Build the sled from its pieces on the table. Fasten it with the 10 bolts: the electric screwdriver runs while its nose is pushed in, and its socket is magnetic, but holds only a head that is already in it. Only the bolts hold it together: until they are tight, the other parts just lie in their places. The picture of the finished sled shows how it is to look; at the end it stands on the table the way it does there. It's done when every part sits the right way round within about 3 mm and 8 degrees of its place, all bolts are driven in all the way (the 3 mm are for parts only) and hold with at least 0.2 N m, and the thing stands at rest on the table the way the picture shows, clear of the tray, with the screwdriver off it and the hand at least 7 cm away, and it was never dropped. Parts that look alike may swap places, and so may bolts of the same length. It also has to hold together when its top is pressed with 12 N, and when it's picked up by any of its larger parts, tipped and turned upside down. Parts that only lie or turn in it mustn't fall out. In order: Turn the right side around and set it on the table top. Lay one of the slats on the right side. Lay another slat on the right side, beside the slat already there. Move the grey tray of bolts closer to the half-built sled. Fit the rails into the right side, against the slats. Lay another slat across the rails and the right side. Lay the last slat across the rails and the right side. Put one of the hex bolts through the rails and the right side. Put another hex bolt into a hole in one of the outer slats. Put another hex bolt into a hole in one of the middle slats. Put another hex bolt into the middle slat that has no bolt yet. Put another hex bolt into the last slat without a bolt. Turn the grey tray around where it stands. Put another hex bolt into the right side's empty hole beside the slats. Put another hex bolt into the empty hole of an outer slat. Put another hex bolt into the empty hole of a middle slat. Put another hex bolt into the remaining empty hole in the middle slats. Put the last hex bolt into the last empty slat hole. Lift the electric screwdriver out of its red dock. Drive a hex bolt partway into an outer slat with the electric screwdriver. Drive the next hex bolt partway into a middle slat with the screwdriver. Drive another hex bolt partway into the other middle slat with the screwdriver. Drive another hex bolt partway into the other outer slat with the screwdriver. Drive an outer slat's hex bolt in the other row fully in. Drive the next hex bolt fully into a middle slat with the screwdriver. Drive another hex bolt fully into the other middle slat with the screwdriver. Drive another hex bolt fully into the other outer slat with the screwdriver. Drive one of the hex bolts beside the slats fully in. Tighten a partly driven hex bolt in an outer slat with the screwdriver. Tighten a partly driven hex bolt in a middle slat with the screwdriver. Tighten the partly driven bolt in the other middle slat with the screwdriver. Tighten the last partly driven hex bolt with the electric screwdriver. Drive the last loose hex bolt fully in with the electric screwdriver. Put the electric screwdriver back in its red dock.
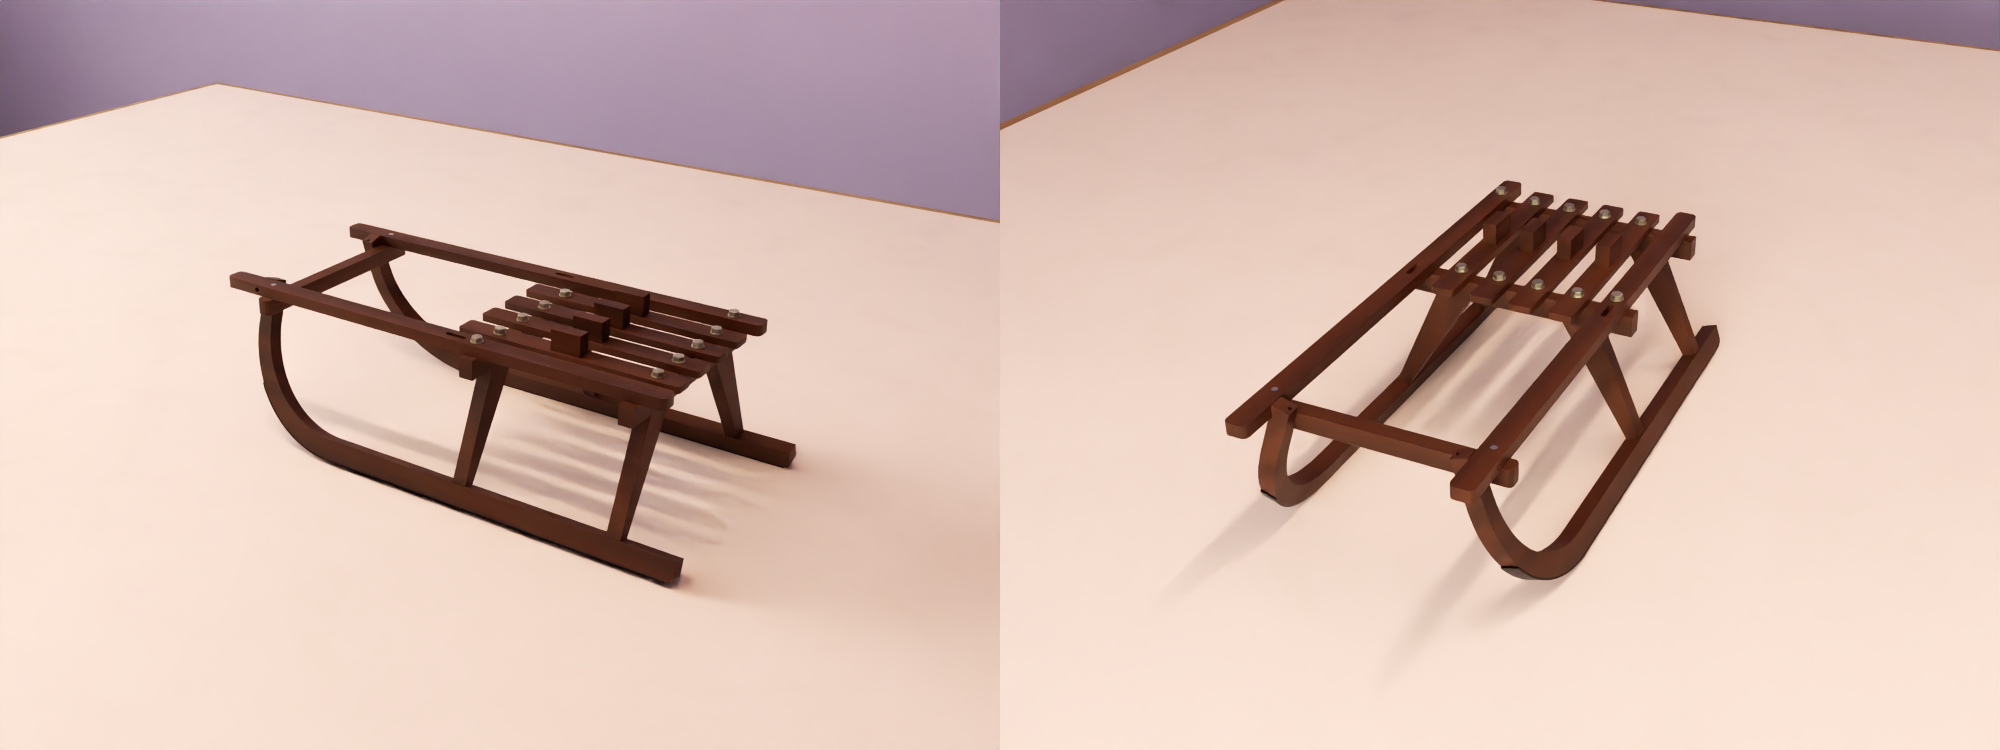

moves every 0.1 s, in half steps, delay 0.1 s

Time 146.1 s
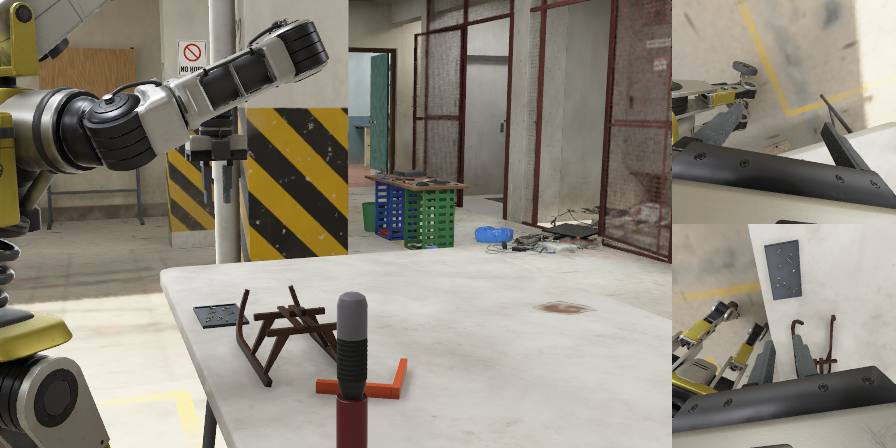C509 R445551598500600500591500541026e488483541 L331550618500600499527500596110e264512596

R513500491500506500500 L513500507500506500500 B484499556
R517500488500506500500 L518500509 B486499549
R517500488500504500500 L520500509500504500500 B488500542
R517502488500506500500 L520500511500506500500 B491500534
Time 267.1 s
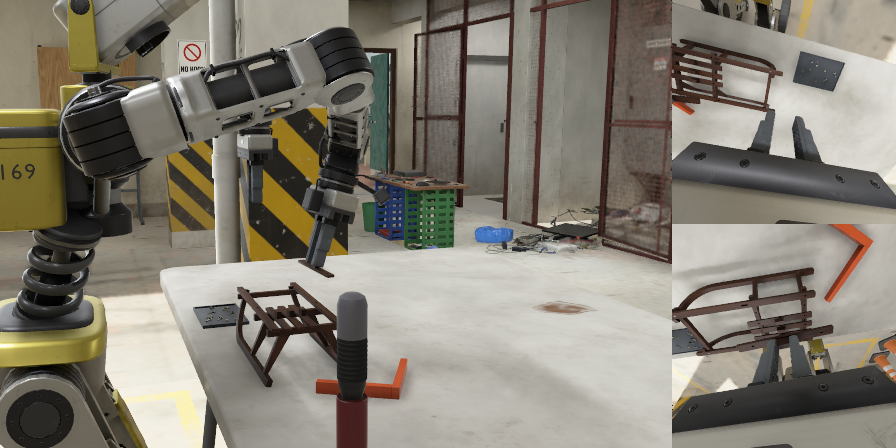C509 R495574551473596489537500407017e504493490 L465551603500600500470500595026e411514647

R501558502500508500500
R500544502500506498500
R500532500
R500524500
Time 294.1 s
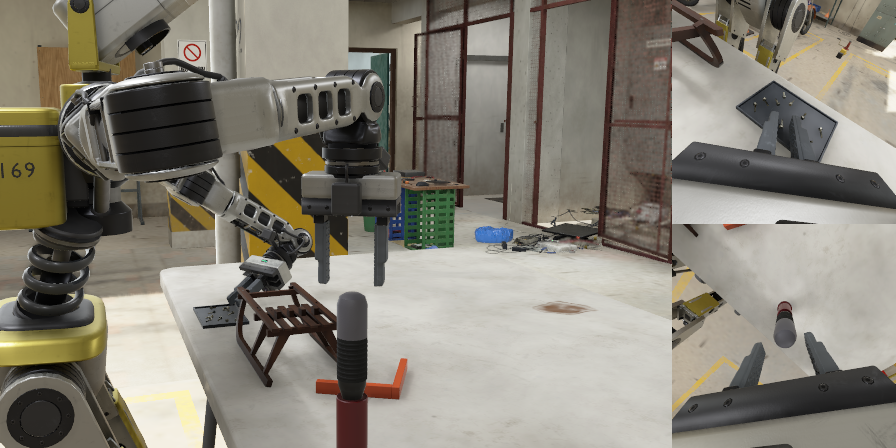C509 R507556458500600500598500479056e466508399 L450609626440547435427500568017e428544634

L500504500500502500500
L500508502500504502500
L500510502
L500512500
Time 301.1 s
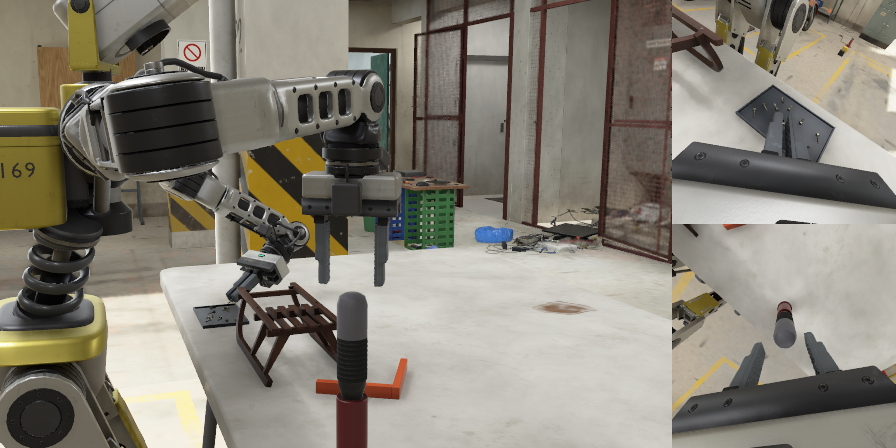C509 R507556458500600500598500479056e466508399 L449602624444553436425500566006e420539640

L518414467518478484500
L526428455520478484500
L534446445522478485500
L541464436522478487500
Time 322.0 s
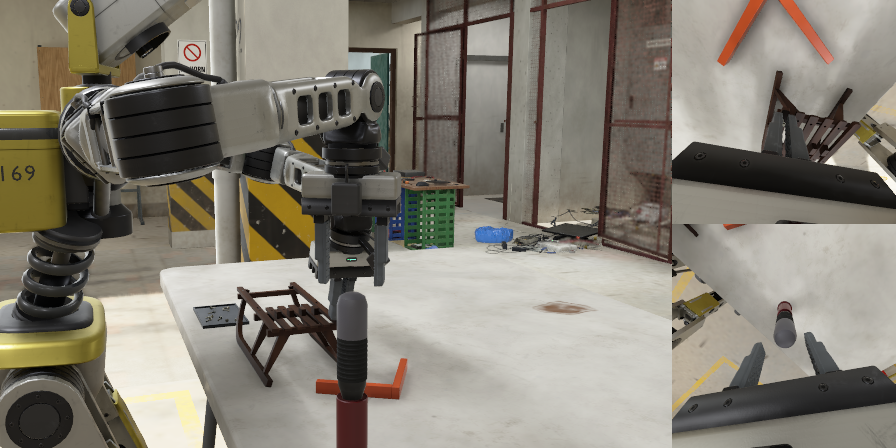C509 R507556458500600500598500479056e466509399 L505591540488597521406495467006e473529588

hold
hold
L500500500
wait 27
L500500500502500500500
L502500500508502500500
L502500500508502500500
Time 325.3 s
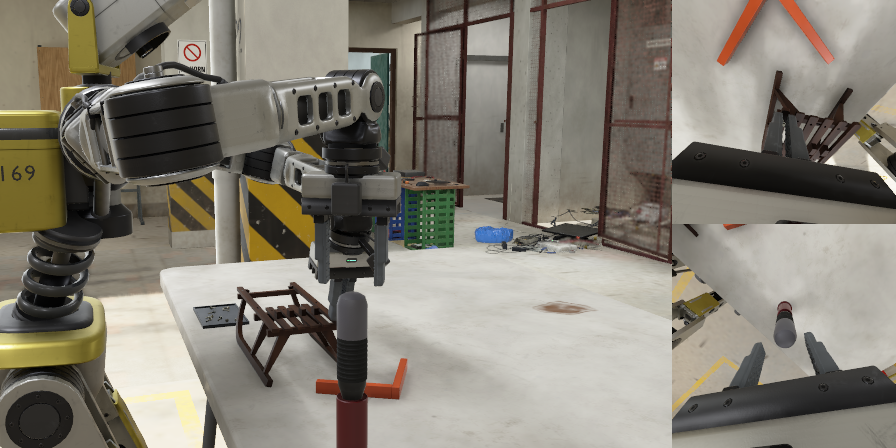C509 R507556458500600500598500479056e466509399 L505592540488597523406496467006e473529588

L500502502
L500504502
hold
hold
hold
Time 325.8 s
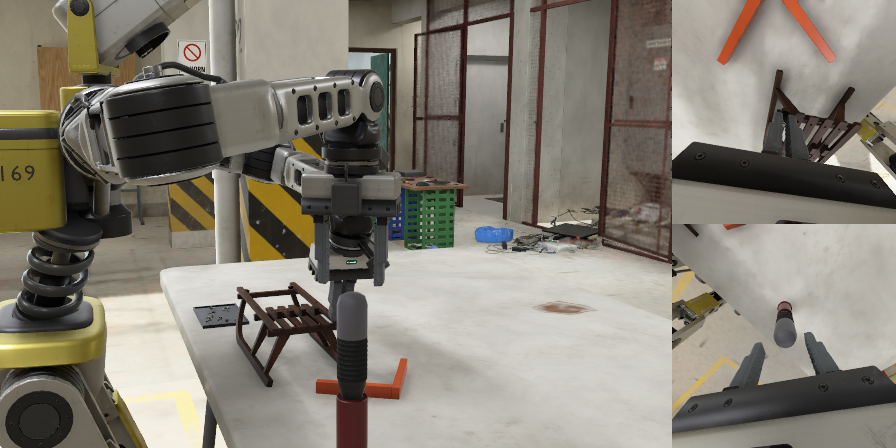C509 R507556458500600500598500479056e466509399 L505592540488596525405496468006e473528586

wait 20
L501500502
L501500502502500500505
hold
L500500500500500500500
hold
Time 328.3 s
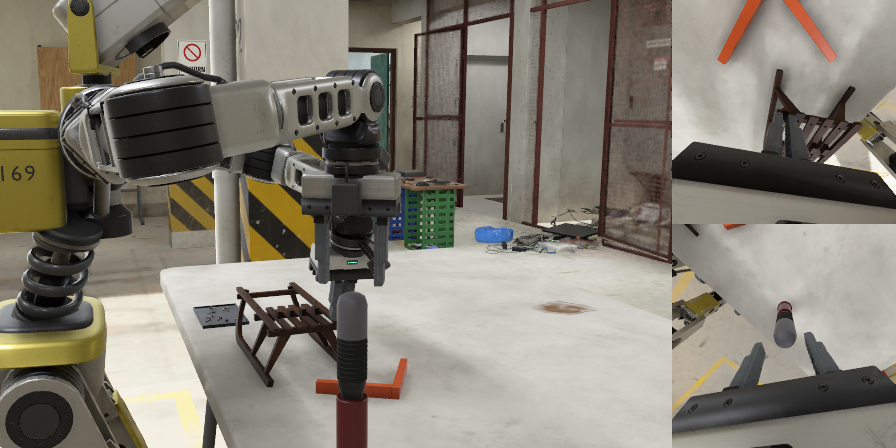C509 R507556458500600500598500479056e466509399 L505592540488596526405496468006e473528586

hold
hold
hold
hold
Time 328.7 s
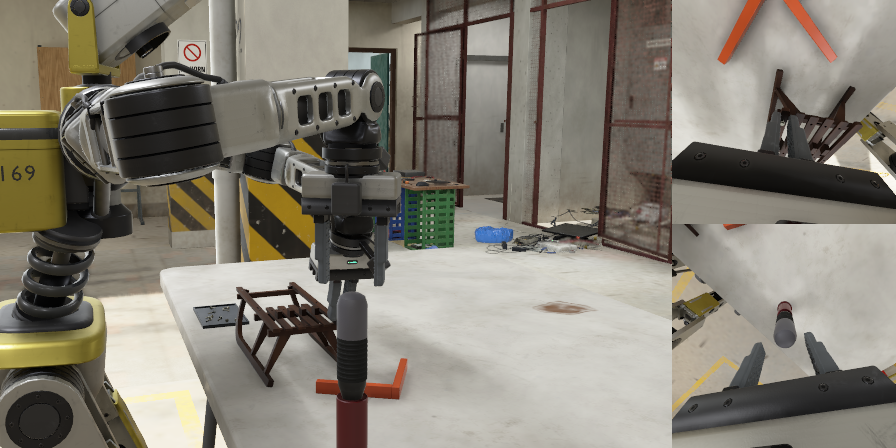C509 R507556458500600500598500479056e466509399 L505592540488596526405496468011e473528586

hold
hold
hold
hold
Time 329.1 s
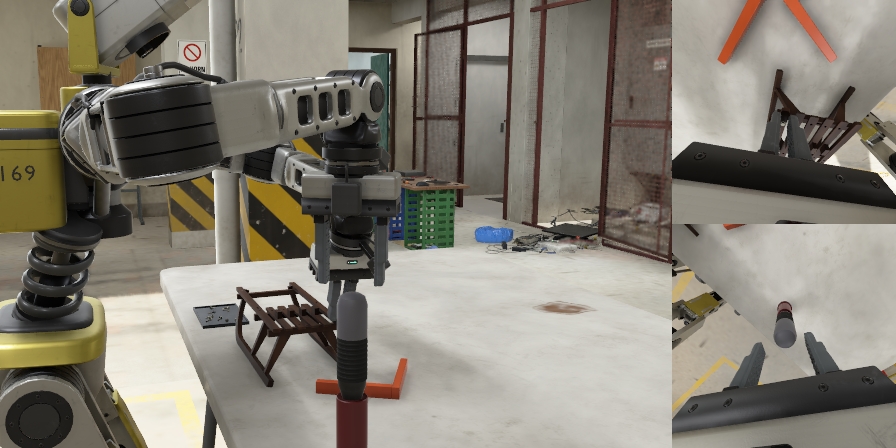C509 R507556458500600500598500479056e466509399 L505592540488596526405496468011e473528586

hold
hold
hold
hold
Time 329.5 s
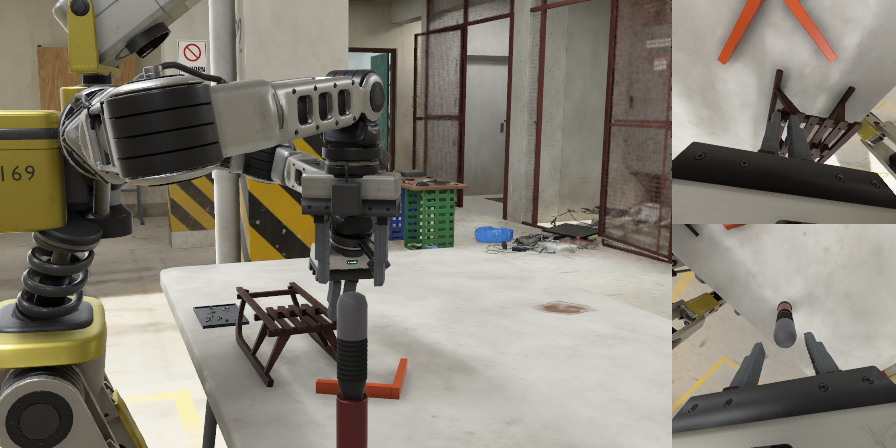C509 R507556458500600500598500479056e466509399 L505592540488596526405496468011e473528586

hold
hold
hold
hold
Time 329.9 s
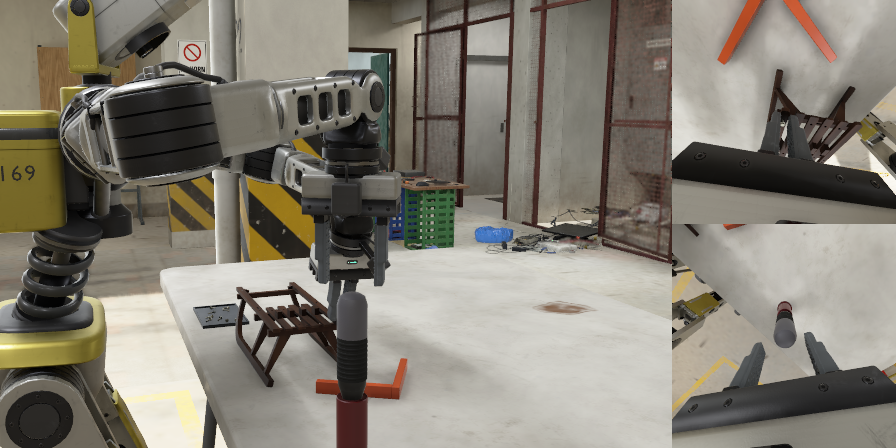C509 R507556458500600500598500479056e466509399 L505592540488596526405496468011e473528586

hold
hold
hold
hold
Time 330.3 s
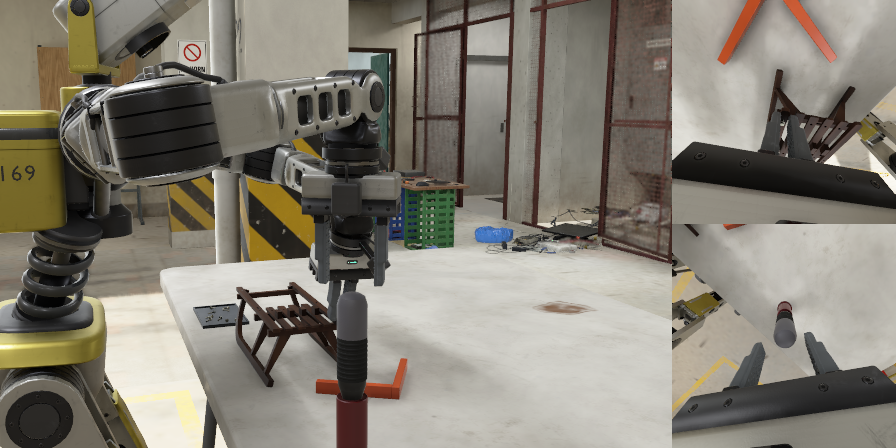C509 R507556458500600500598500479056e466509399 L505592540488596526405496468011e473528586

hold
hold
hold
hold
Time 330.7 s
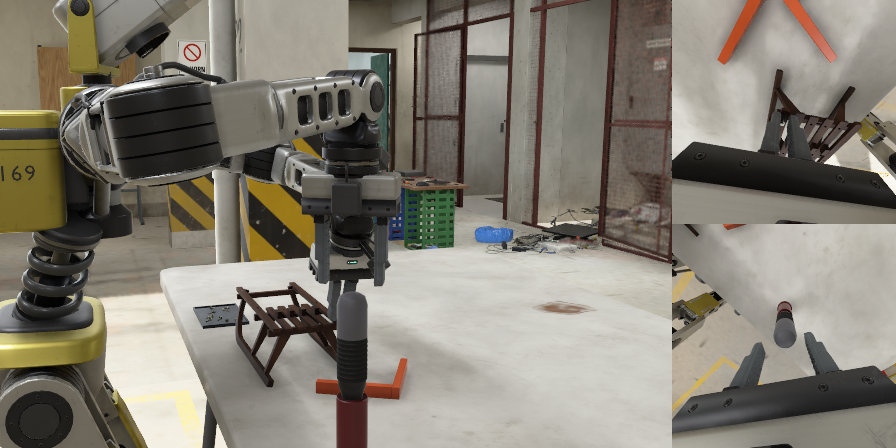C509 R507556458500600500598500479056e466509399 L505592540488596526405496468011e473528586

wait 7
L500492500
L500476500
L494456507496502499500
L485440517489506495500
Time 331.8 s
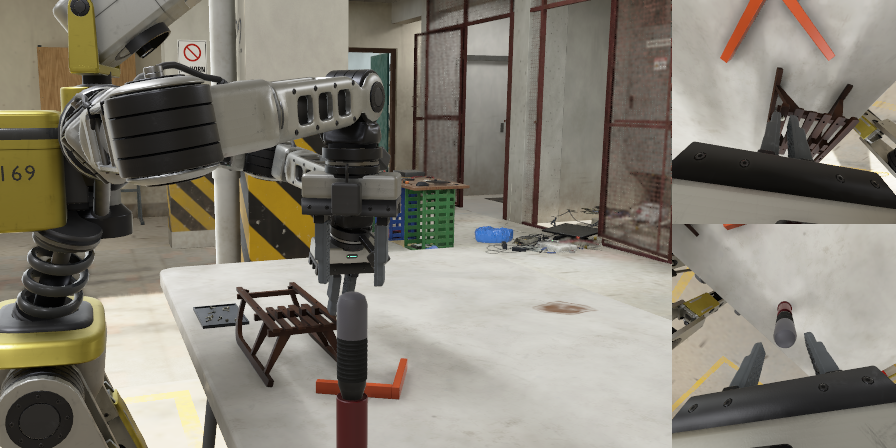C509 R508556458500600500598500479056e466509399 L505588540488596525405496468011e473527586

L472444536481508493500
L457462555475510494500
L448482568471512493500
L441496570471514493500
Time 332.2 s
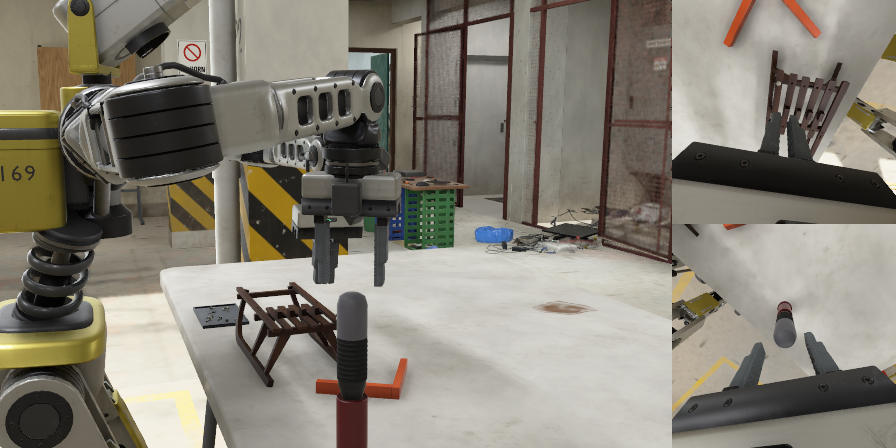C509 R508556458500600500598500479056e466509399 L498578549495599511403497475011e469523604

L441504570470514495500
L444508569468514496500
L444510569468514496506
L447510565468514496500
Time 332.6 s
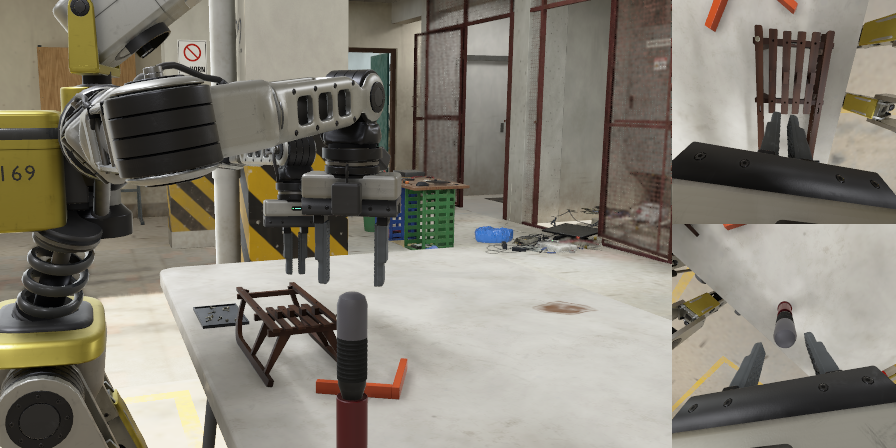C509 R508556458500600500598500479056e466509399 L485578565500599487401498486011e448526629

L449510564467514498500
L449510564469514501500
L451510564469514501500
L451510564467514498500
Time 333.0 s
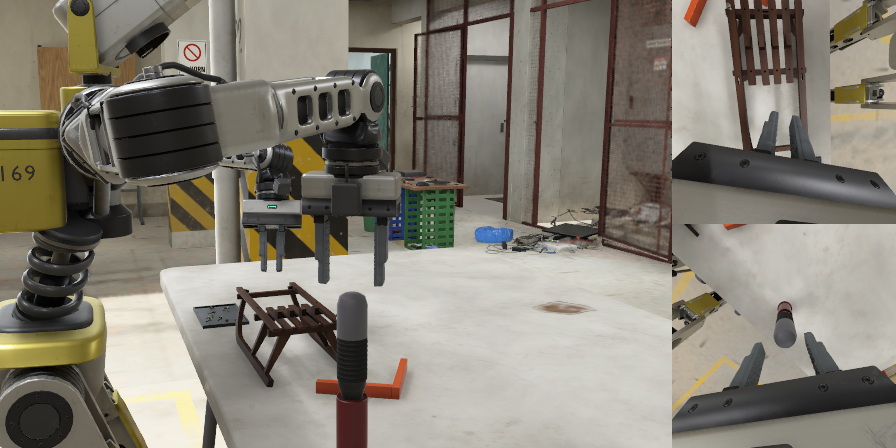C509 R507556458500600500598500479056e466509399 L473580579499593463400498498017e421527643

L451510564467514500500
L451510566468514503500
L450510568468514503500
L448510568468516503500
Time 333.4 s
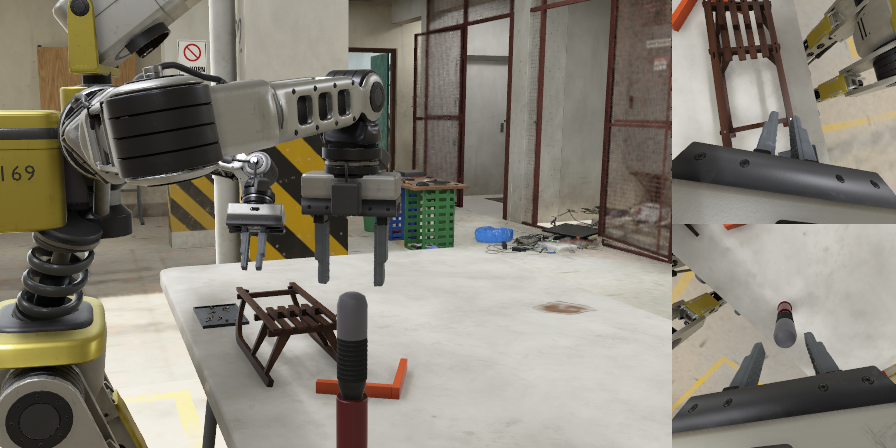C509 R507556458500600500598500479056e466509399 L463582593494581442400498508017e400523646

L446514567468516503500
L444520569468514504500
L449536566470514505500
L457554555472514505500
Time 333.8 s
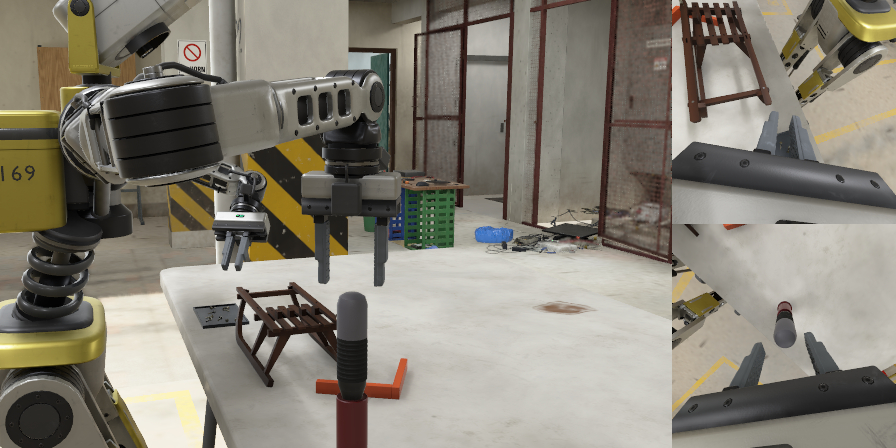C509 R507556458500600500598500479056e466509399 L451586609486564425402499518017e392522646

L470566538476514506500
L483568520480512505500
L492562508486508505500e546542491
L497552503493504502500
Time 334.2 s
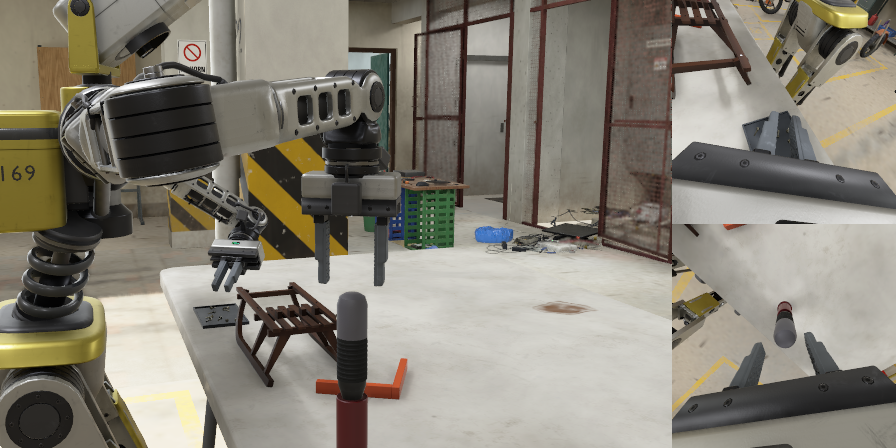C509 R507556458500600500598500479056e466509399 L445600616477549416404500527017e400531645

L500538502498502501500
L500530500
L500520498
L500510498
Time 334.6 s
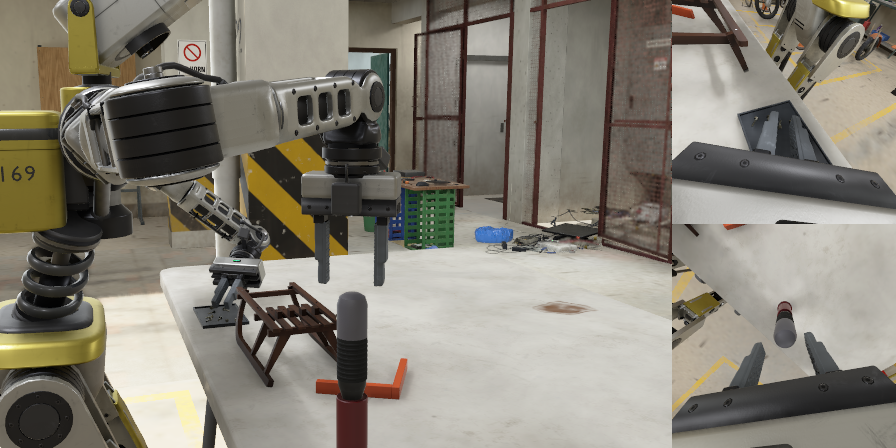C509 R507556458500600500598500479056e466509399 L445608616475547415404500528017e406537643

hold
hold
hold
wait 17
L500500500500500500496
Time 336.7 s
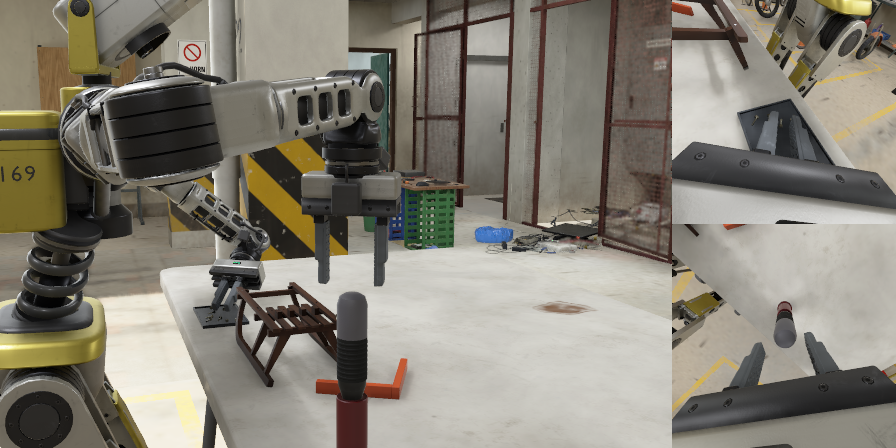C509 R507556458500600500598500479056e466509399 L445609616475547415404499528017e406537643

L500502500
L500506498
L500510498
L500512498
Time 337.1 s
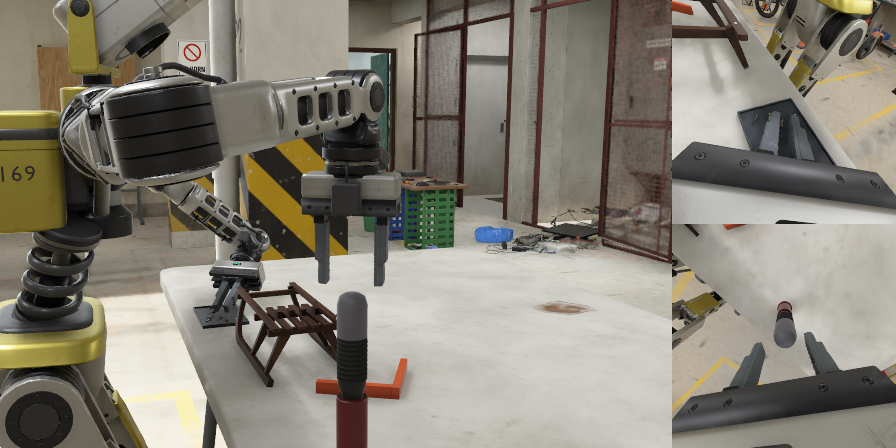C509 R507556458500600500598500479056e466509399 L445610616475547415404500528013e406538643

L499510498
L499510496500500500503
L499508496
L499506498500500500495
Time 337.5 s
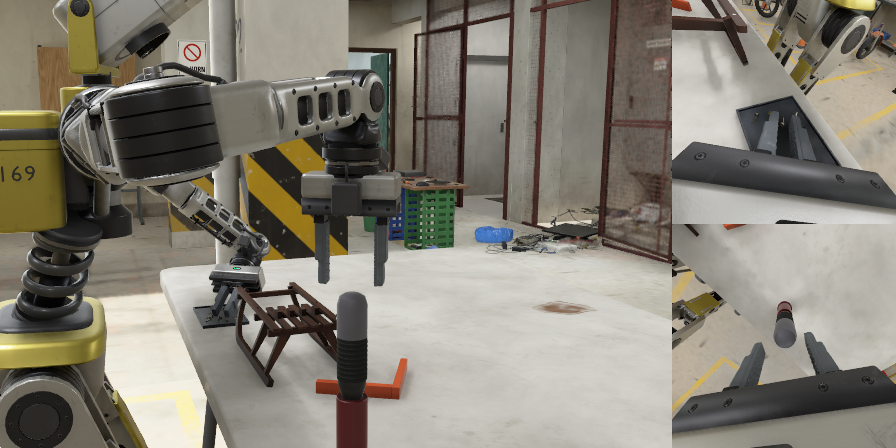C509 R507556458500600500598500479056e466509399 L445612615475547415404500528016e407539642

L499504498
L500504498
L501504496
L500504498
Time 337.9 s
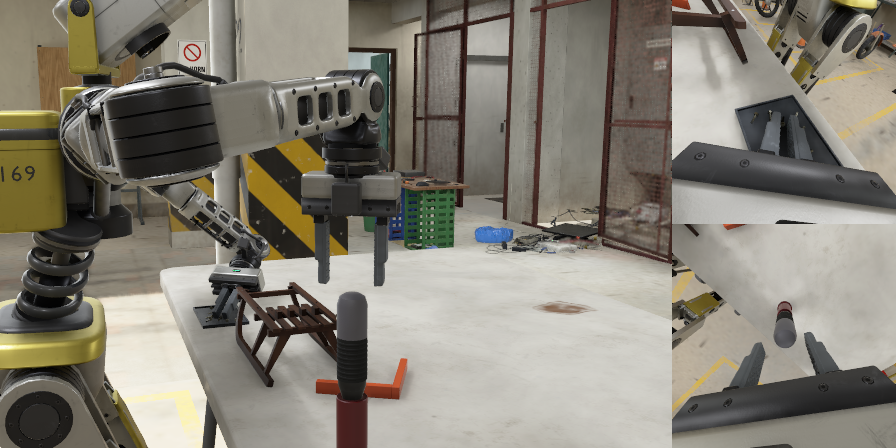C509 R507556458500600500598500479056e466509399 L445613615475547415404500528011e407540642

L500500502
L500500502
hold
hold
hold
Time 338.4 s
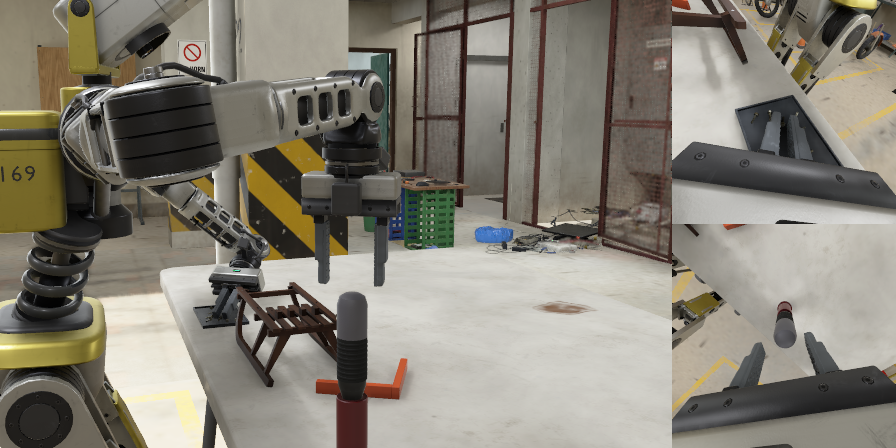C509 R507556458500600500598500479056e466509399 L445613615475547415404500528011e407540642

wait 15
L500500500500500500497
L500502500
L500502500500500500497
hold
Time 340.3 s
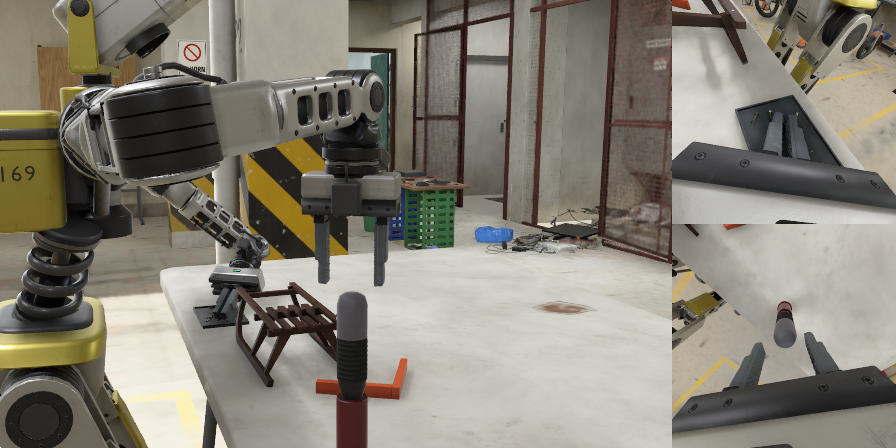C509 R507556458500600500598500479056e466509399 L445613615475547415404500528006e407540642

hold
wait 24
L498488500
L498468500502498499500
L503442497509494496500
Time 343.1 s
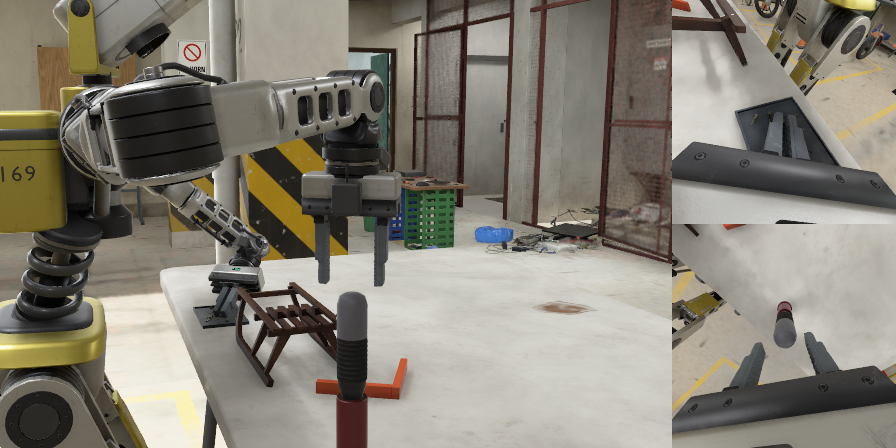C509 R508556458500600500598500479056e466509399 L444610615476548415404500528006e405537643

L506422493518490494500
L509414482524486494500
L514416466526482494500
L523430448528480495500
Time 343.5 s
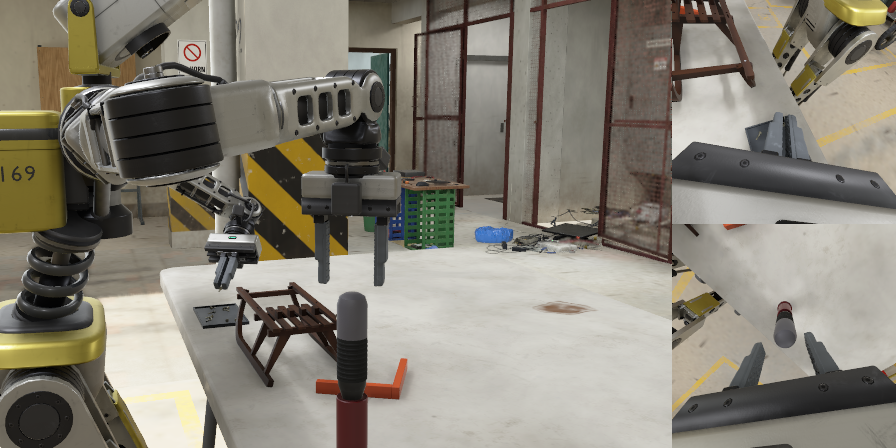C509 R507556458500600500598500479056e466509399 L446594612485560422402500519006e395526646

L531446433530482497500
L533464424530482497500
L536480422530480497500
L538486423531480499500
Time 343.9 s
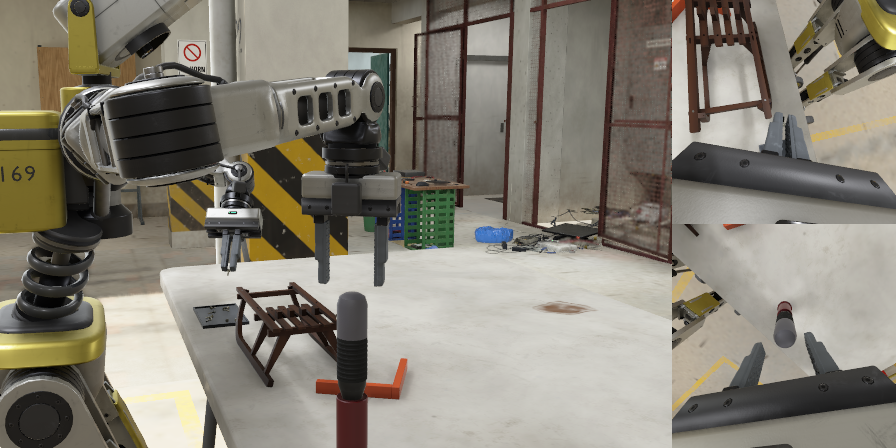C509 R507556458500600500598500479056e466509399 L453584597497578437400500505006e387518646

L537488425531480501500
L537488427531480501500
L534488428530480503500e597532497
L536488429530480503500
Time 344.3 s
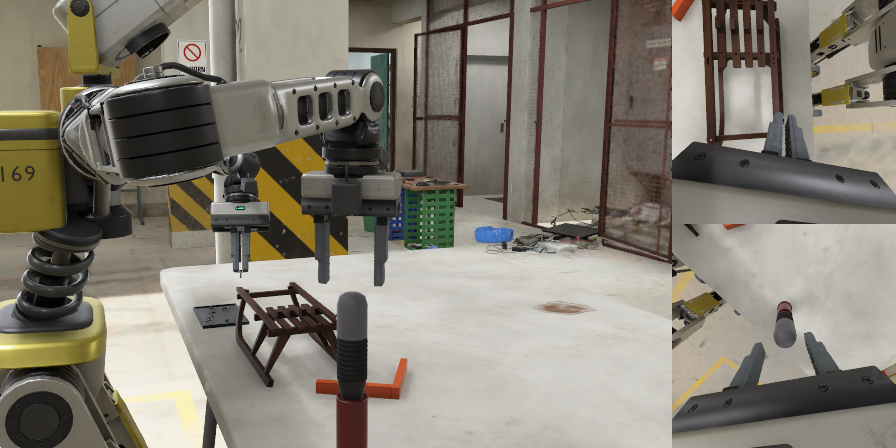C509 R507556458500600500598500479056e466509399 L461581580504590457400500491006e398523646

L536488429530480503500
L535488426532480506500
L537488427531480508500
L538488423529480507500
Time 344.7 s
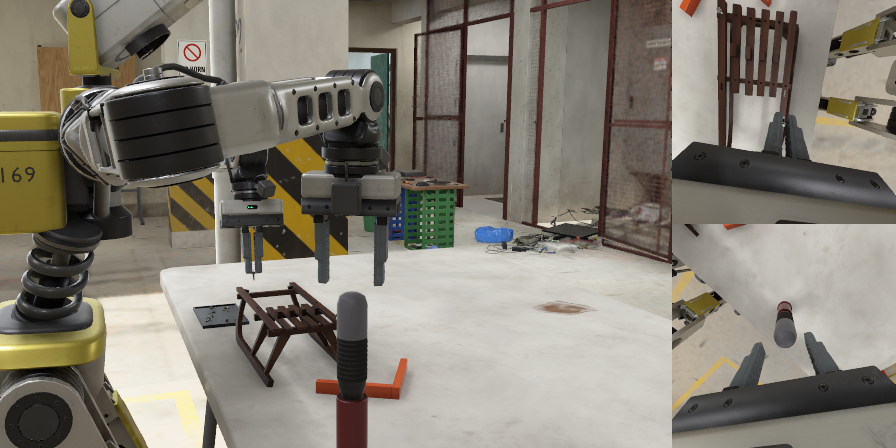C509 R507556458500600500598500479056e466509399 L469578564504598481403500477006e428530640

L536488420529480509500
L539490417530480512500
L540496413528482511500e605462374
L537512418526484511500e581452380
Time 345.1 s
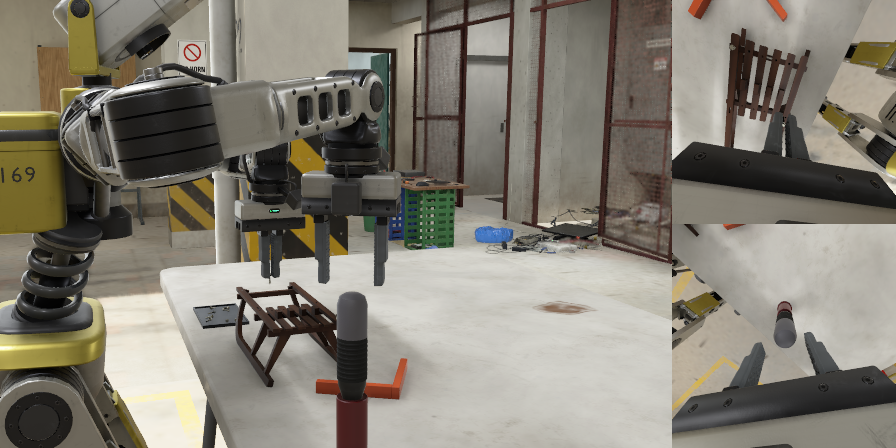C509 R508556458500600500598500479056e466509399 L477576546497600504407499462006e459530617

L532528428522484510500e558464389
L522542452517488508500
L512548476511492505500
L504542493505496503500
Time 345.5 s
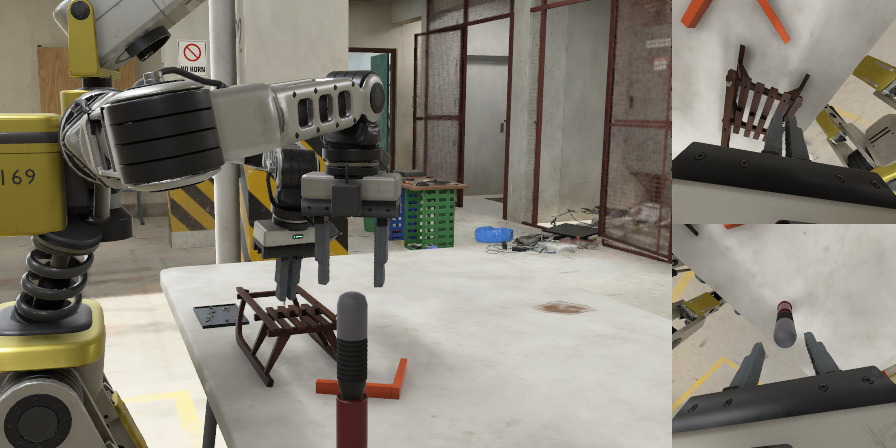C509 R508557458500600500598500479056e466510399 L484583533489597520412500452006e472524594

L502530499
L500518498
hold
hold
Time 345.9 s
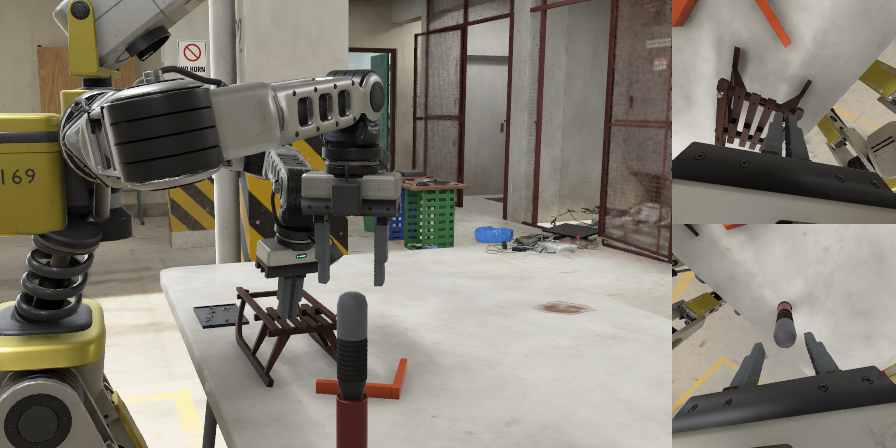C509 R508556458500600500598500479056e466510399 L484589533488597521413500451006e473527591

hold
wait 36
L502502500
L502504500
L502506500
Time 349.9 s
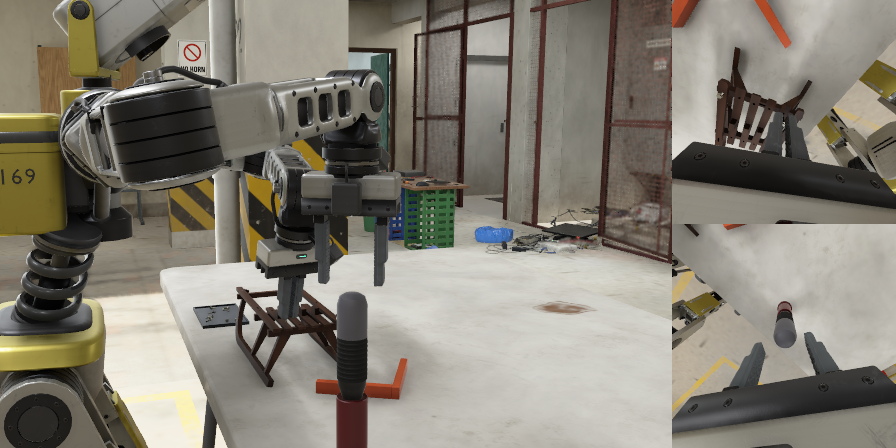C509 R507556458500600500598500479056e466510399 L484589533488597521413500451006e473527591

L502506500
L500504500
hold
hold
hold
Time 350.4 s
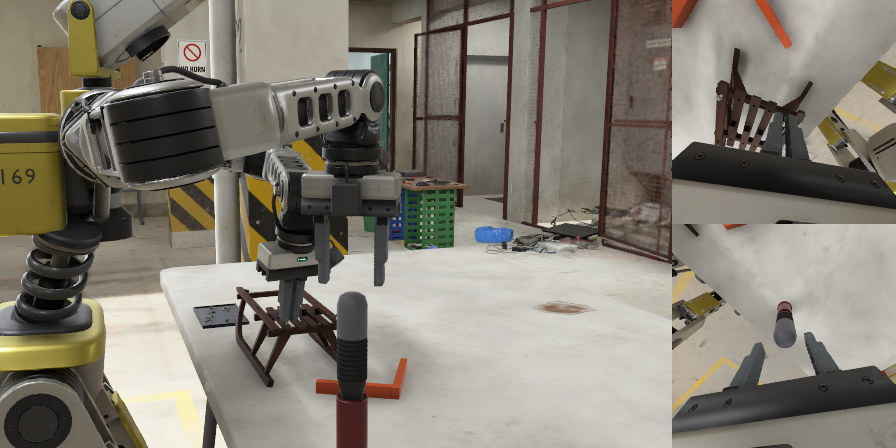C509 R507556458500600500598500479056e466510399 L484590533488597521413500451006e473528591

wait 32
L500502500500500498500
L502504500
L500504500
L500504500
